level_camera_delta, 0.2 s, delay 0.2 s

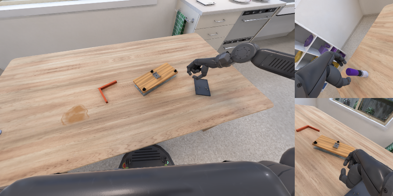R 243 399 389, -27 95 -15, -54 -2 84, 2, tips 17 35 106, 18 59 107, 6 43 74, -10 40 66, -22 39 60. L -801 281 118, 7 100 -7, 99 -8 -12, 46, tips 15 -16 125, 24 -77 125, 6 -77 125, -10 -40 66, -21 -39 59. Base. Head -3 53. Camera 555, 1 85 53, 100 -1 0

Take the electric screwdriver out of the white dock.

R500500500500500500499t500500500i500500500m500500500r500500499l500500500 L497520496504500497499t500500500i500499500m500500501r500500500l500500500 B500500500
